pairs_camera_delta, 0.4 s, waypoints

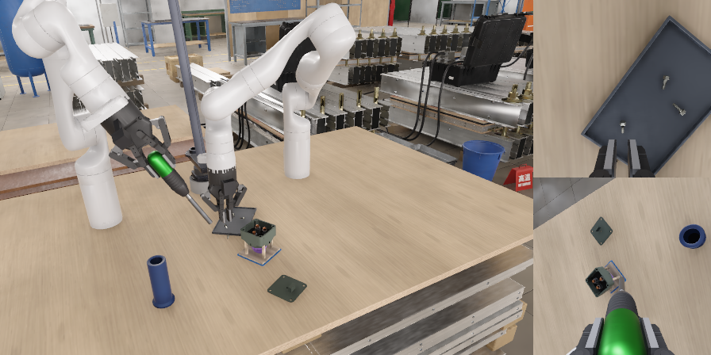R -223 -30 818, 52 73 44, -84 55 7, 32. L -113 99 1086, 3 90 43, 90 -21 38, 10. Camera 605, -3 -90 -43

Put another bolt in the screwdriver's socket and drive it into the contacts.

R: position x=+0 y=-1 z=+0 rotation rx=+0.0 ry=+0.1 rz=-0.1 grip=-32 | L: position x=+2 y=+22 z=+11 rotation rx=+0.0 ry=+0.6 rz=+0.3
